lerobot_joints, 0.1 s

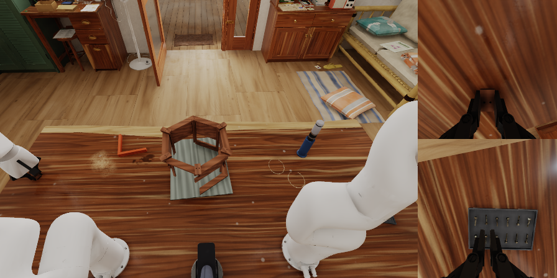R joints -8 5 -53 148 -10 21 49, 246 -697 65, -4 -19 -98, -98 18 1, 8. L joints 78 -49 -122 110 -53 53 -136, 395 745 25, 0 0 -100, -88 48 0, 21. Camera -83 -3 804, 64 -2 -77, -4 -100 0
{"right_j1.pos": -7.5, "right_j2.pos": 4.7, "right_j3.pos": -53.4, "right_j4.pos": 147.8, "right_j5.pos": -10.2, "right_j6.pos": 21.0, "right_j7.pos": 49.2, "right_grip.pos": 9, "left_j1.pos": 77.8, "left_j2.pos": -48.7, "left_j3.pos": -122.1, "left_j4.pos": 110.0, "left_j5.pos": -52.9, "left_j6.pos": 53.0, "left_j7.pos": -136.0, "left_grip.pos": 24}

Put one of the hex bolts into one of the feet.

{"right_j1.pos": -7.5, "right_j2.pos": 4.7, "right_j3.pos": -53.4, "right_j4.pos": 147.8, "right_j5.pos": -10.2, "right_j6.pos": 21.0, "right_j7.pos": 49.2, "right_grip.pos": 10, "left_j1.pos": 77.6, "left_j2.pos": -48.5, "left_j3.pos": -121.9, "left_j4.pos": 110.0, "left_j5.pos": -52.7, "left_j6.pos": 53.2, "left_j7.pos": -136.1, "left_grip.pos": 0}
